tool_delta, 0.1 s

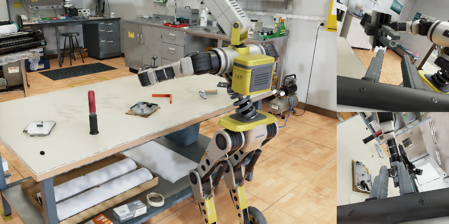R 162 469 1939, -85 0 -53, -14 -97 21, 18. L 68 482 1936, 99 -13 5, 1 -22 -97, 32. Base. Camera 730, 0 37 93, 100 -1 0

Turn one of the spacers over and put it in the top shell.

R500500499500500500482 L502499521500500500500 B500500500
